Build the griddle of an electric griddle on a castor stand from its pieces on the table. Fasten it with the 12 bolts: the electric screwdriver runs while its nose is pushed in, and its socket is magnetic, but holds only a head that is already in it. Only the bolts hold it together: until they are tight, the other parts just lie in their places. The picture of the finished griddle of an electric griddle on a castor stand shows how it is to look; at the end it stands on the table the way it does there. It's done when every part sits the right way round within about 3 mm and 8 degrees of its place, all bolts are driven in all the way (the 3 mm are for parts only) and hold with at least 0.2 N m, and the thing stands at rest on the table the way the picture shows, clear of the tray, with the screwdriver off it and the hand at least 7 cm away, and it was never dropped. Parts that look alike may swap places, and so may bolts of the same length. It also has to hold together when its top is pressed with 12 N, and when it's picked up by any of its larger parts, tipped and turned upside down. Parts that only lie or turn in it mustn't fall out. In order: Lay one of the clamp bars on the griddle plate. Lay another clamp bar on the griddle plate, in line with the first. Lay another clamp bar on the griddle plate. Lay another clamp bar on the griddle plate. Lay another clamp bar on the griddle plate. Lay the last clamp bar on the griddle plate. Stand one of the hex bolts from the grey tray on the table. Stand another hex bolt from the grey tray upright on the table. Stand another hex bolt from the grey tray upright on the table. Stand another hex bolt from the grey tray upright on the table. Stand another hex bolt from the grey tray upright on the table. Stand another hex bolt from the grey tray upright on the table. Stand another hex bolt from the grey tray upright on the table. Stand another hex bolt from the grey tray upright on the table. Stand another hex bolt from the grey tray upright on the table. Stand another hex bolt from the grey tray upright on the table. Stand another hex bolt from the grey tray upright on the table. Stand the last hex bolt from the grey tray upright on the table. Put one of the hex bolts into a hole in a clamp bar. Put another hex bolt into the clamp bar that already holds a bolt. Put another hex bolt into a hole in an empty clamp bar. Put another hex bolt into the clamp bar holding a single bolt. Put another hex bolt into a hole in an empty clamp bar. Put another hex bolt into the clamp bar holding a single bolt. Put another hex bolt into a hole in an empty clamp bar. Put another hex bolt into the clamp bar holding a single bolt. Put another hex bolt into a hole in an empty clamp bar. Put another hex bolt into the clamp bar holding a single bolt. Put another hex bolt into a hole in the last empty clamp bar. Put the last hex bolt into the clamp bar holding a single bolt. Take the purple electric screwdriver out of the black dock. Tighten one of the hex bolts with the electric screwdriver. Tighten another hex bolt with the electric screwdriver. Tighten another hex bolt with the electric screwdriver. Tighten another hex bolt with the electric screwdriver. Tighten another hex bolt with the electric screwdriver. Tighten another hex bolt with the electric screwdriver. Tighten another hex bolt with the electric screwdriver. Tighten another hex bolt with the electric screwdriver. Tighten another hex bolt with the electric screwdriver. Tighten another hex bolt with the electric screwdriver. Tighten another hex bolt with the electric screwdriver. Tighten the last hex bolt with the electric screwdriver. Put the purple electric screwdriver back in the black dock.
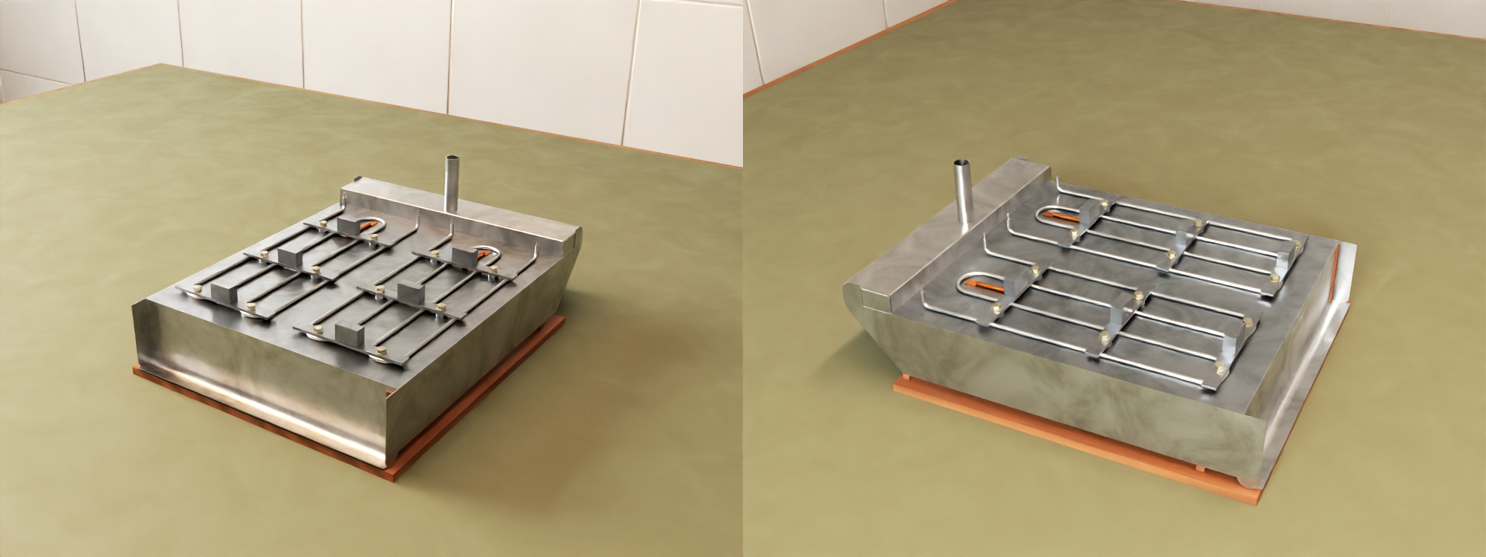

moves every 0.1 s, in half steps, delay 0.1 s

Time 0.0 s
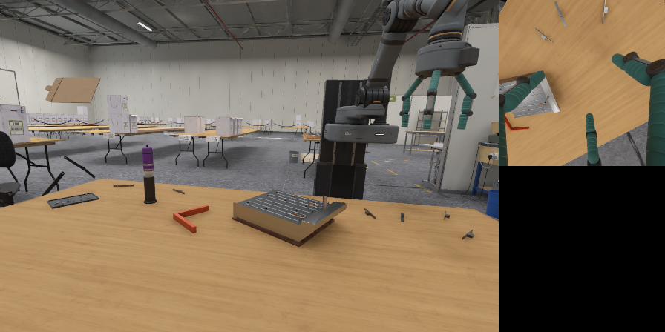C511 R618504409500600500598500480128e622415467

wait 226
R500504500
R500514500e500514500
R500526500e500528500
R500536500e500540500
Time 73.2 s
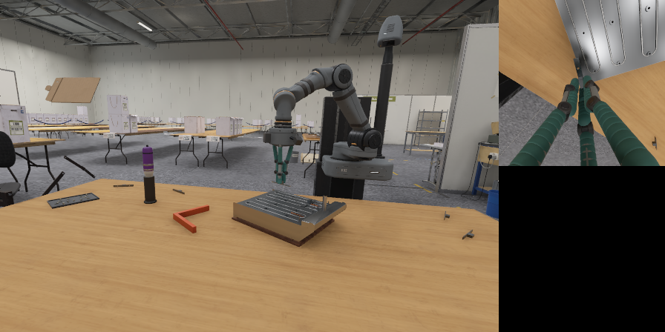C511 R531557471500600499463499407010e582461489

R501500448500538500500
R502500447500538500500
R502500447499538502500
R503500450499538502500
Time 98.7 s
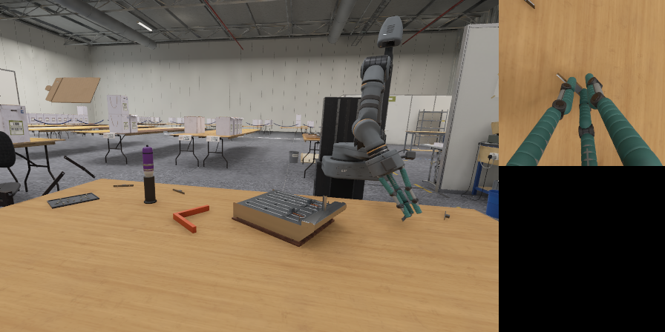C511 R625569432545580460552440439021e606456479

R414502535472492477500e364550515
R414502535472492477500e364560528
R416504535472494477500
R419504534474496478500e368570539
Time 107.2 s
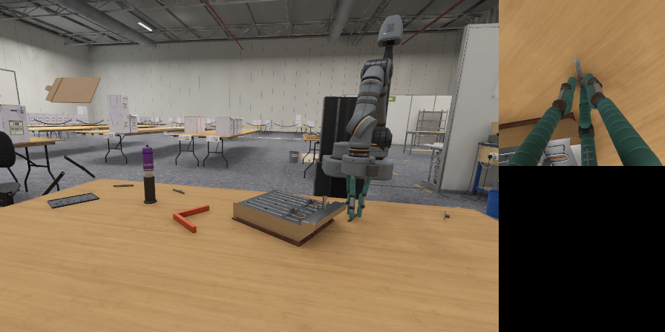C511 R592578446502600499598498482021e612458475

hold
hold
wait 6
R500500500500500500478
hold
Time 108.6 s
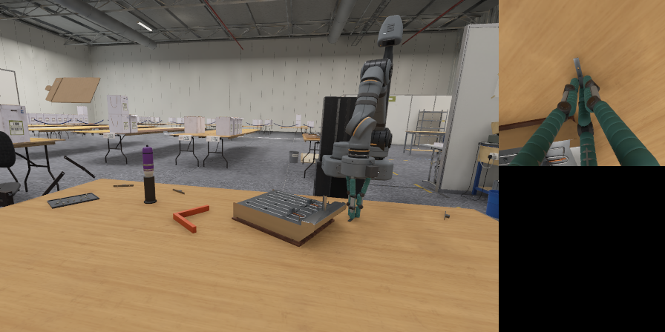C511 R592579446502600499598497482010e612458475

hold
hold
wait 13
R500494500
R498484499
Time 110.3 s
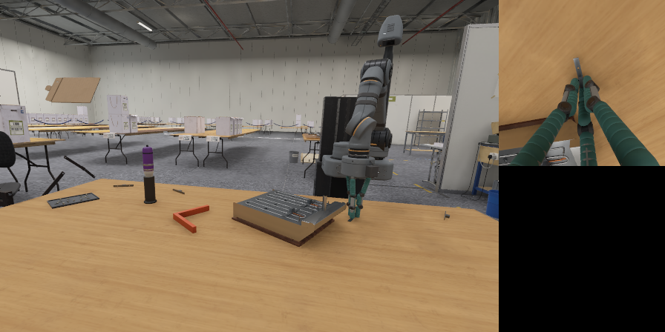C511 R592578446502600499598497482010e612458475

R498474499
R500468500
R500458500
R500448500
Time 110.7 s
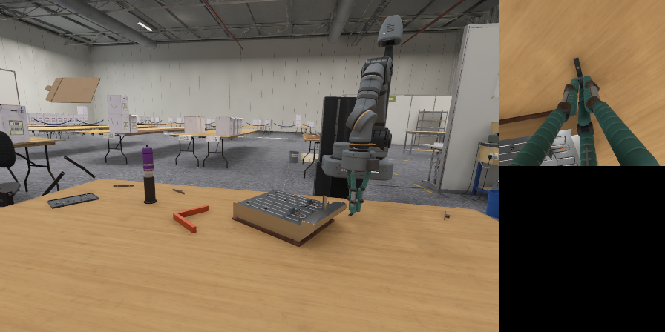C511 R592571446502600499598498482010e615455480

R497438500
R489436502e516490532
R473442502
R455456504
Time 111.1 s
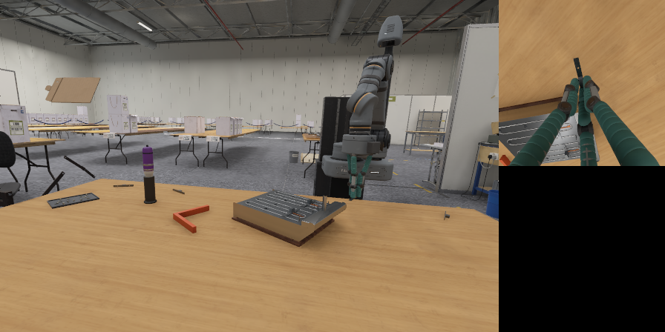C511 R589557446502600498598498482010e618452487

R433472502502500501500
R418488503
R406496505
R400500507500502500500
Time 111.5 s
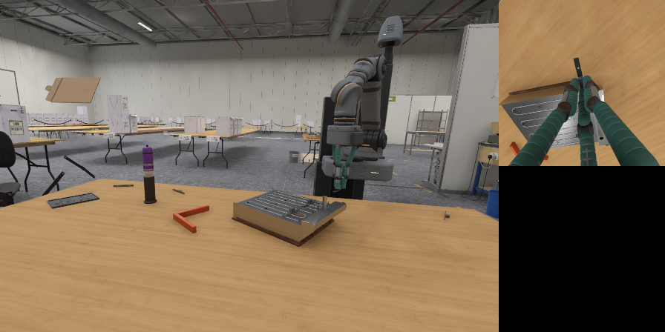C511 R572553447502600499598498482010e607453485

R397500508
R397500508500502503500
R401500508
R410502507
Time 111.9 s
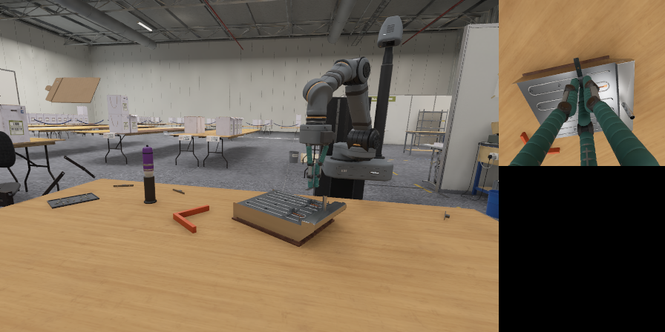C511 R550553449502600500598498480010e591457482

R426502505
R443504502
R464510501
R482518501
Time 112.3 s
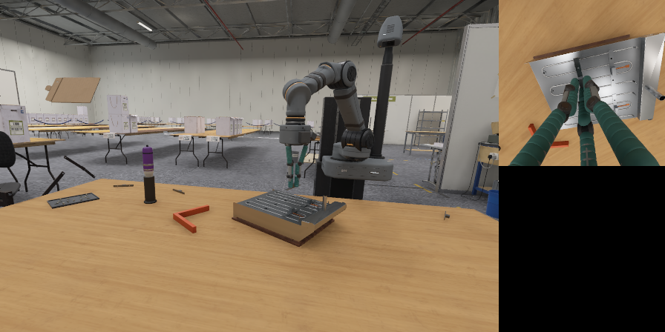C511 R537555449502600500598498480010e581460481

R493524500
R497524500
R500516500
R500508500
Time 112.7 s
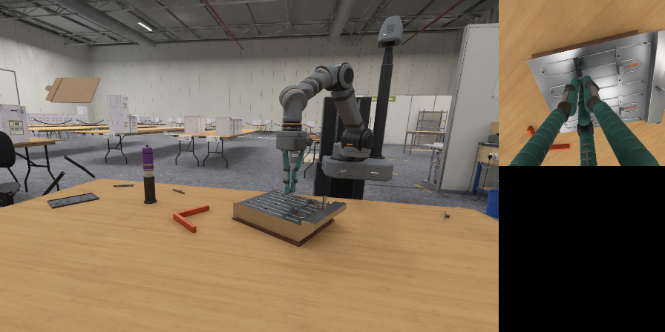C511 R536559449501600500598499481010e579462480

R502504501
hold
hold
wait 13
R500502500502500501500
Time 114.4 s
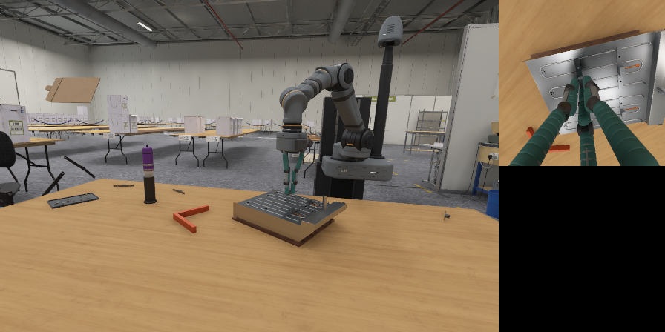C511 R536560450501600500598499480010e579462480

R501504498
R501508498500500503500
R502510501
R502510501502500501500
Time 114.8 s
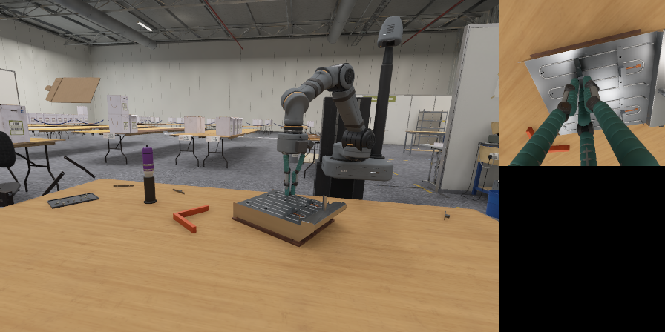C511 R536562449500600500598500480010e580462479

R500508500
R500508500
R502506501
hold
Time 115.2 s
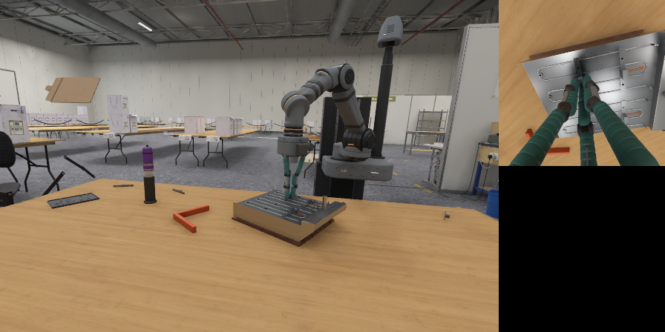C511 R536563450500600501598501480010e580463479

hold
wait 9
R500500500497500500500
hold
R500500500
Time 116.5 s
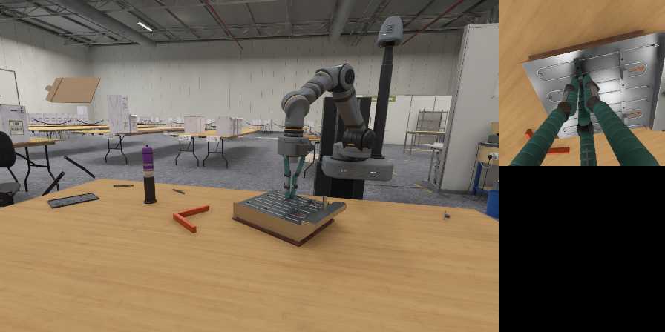C511 R536563450499600500598501480010e580462479

hold
hold
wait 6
R500502500
R500504500
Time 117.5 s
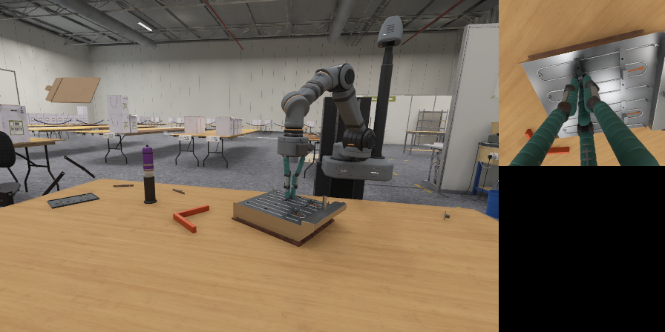C511 R536563450499600500598501480010e580462479

R500508500e503510500
R500500500e500500500
hold
hold
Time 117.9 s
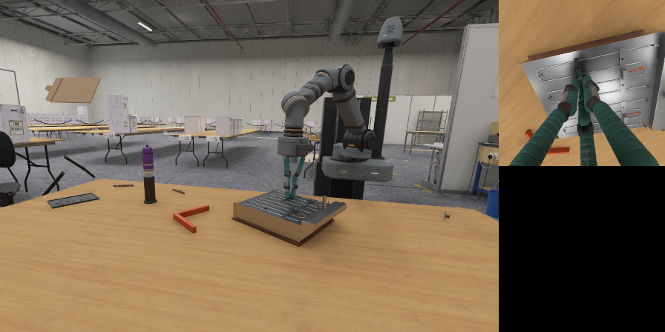C511 R536563449499600500598501480010e580462479

hold
hold
R500500500500500500514
R500500500500500500512
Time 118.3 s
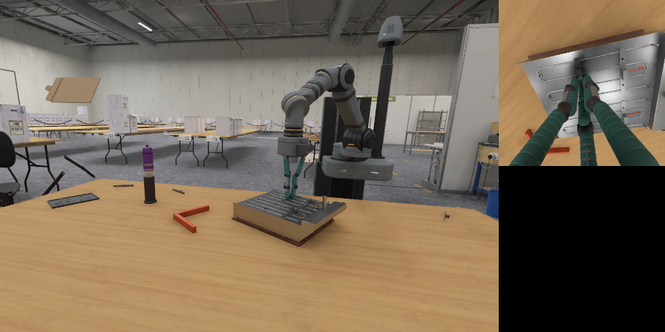C511 R536564450499600500598501480011e580462479

hold
hold
R500498500
R500494500
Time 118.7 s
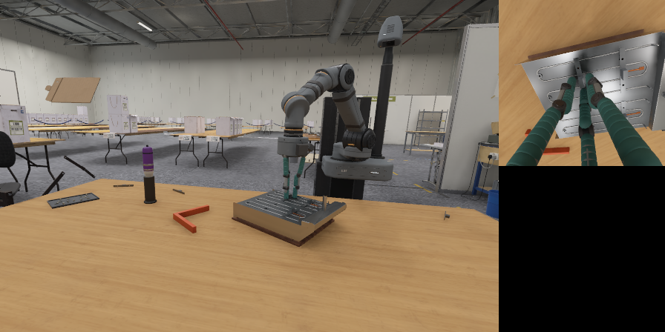C511 R536564450499600500598501480022e580462479

R500490500500500500540
R500484500
R500478500
R500472500
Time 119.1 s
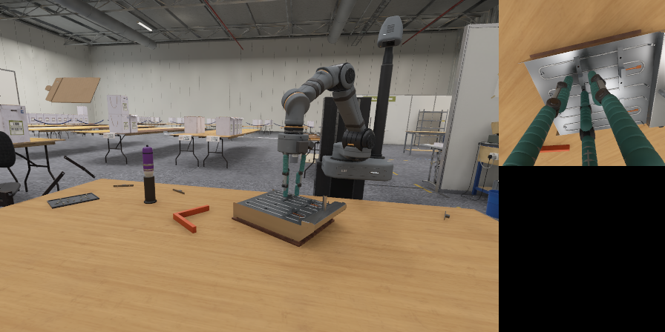C511 R536560450499600500598501480043e581461480

R500472500
R500480500
R500488500
R500494500
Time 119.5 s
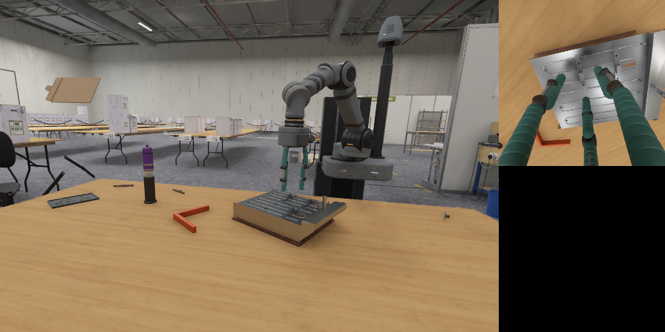C511 R536555450499600500598501480062e582460481

hold
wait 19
R508500499
R520502500500502500500
R539502502500504500500
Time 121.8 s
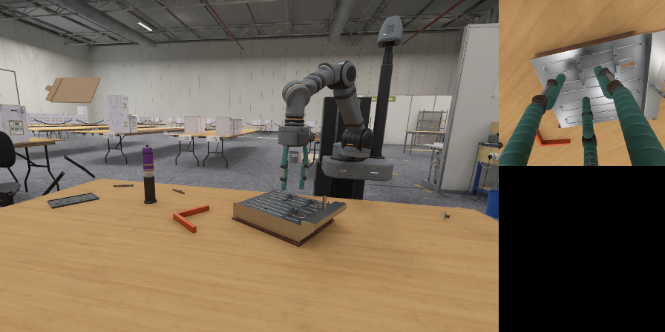C511 R537555449499600500598501480062e583459481

R556504502500506500500
R577506500500508500500
R593510500500510500500
R603510500500510500500
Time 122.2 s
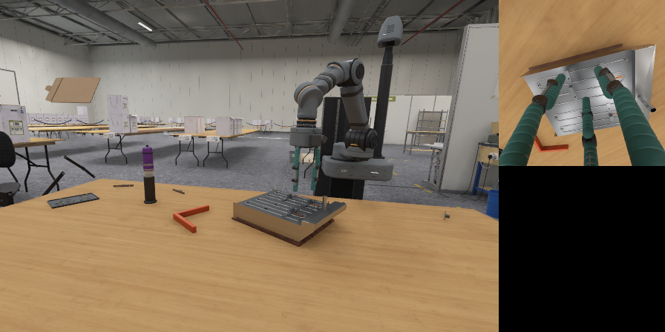C511 R552556450499600500597501475062e596456483

R604510501501510498500
R605508504501510498500
R603508502501510498500
R607510500501510498500
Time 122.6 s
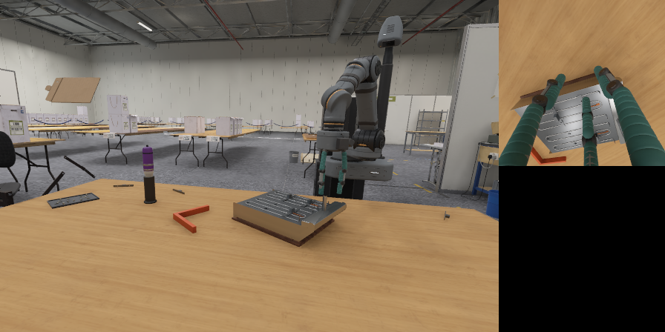C511 R575559450499600499594501467062e612452486

R607510500501510498500
R607510500501510498500
R604510501501510498500
R603510502500510500500
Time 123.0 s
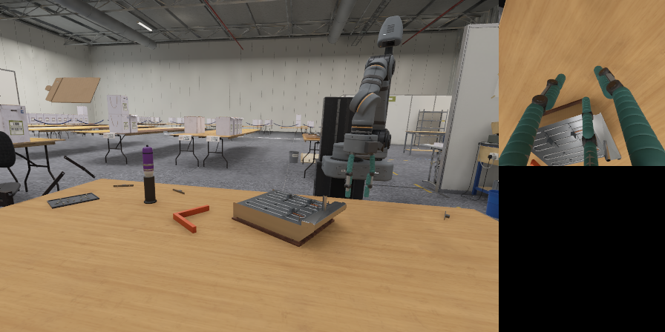C511 R598561450499600500592501460062e626451489

R605510504498512499500
R606508502500512497500
R604508501501510498500
R604510501501510498500
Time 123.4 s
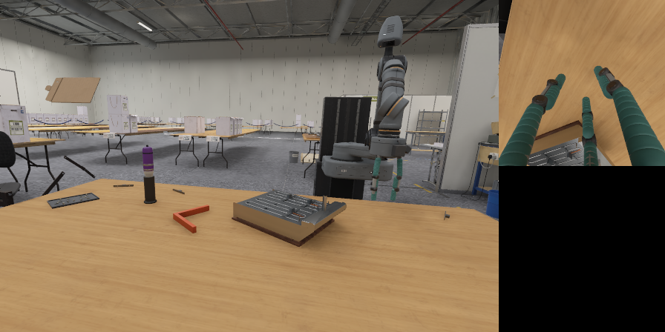C511 R621563450499600500588501452062e638450493

R606510502500510497500
R606510502498510499500
R603510500498510499500
R604510501500510497500
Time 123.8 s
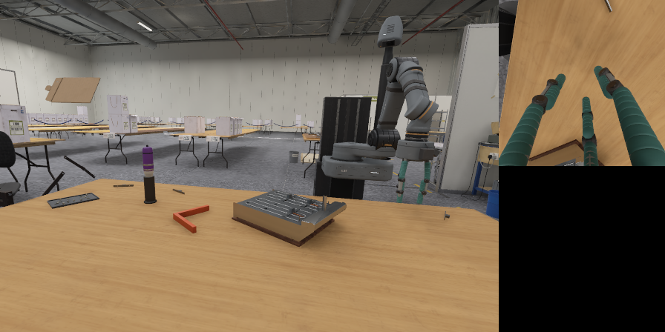C511 R642565451499600500584501446062e646451494

R604508501500510497500
R603508502498510499500
R599508502498510499500
R587508500500510497500e547516500
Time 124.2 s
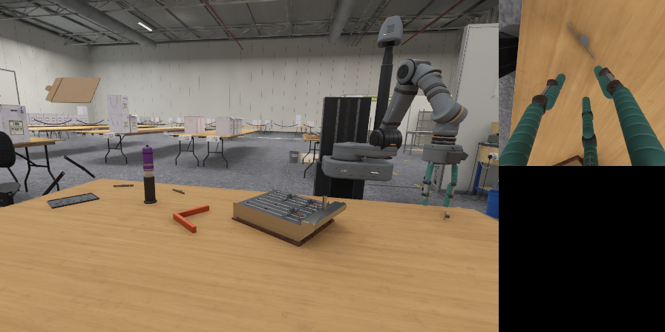C511 R667567451499600500579501439062e660454493

R571508498500508497500
R550508500
R530508500498502499500
R513508500
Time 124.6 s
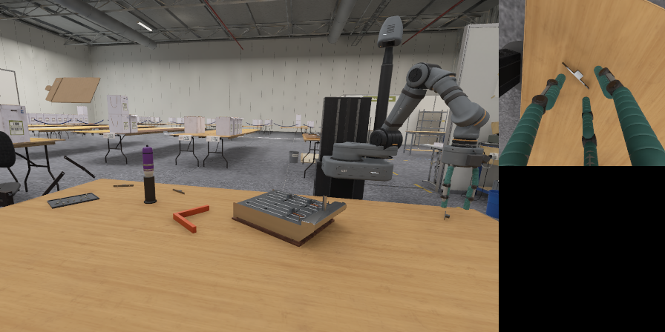C511 R681569451500600500576501435062e667457493

R503508500
hold
hold
R500500500
